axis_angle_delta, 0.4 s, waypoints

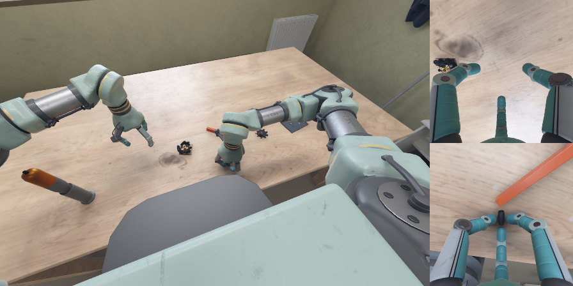R 346 -174 775, 0 0 -100, -29 -96 0, 22, tips 0 -19 147, 16 9 146, -17 10 146. L 527 132 859, -1 0 -100, -16 99 0, 83, tips 0 50 147, 43 -25 146, -43 -24 146. Base. Camera 94 -24 1337, 54 -19 -82, -33 -94 0

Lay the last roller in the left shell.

right position: 0.0 -0.1 0.0; gripper: 0.9; thumb: 0.0 0.8 0.0; index: -0.6 -0.3 0.0; middle: 0.6 -0.4 0.0
left position: 0.0 0.0 0.0; gripper: 8.4; thumb: 0.0 0.0 0.0; index: 0.0 0.0 0.0; middle: 0.0 0.0 0.0
base: 0.0 0.0 0.0
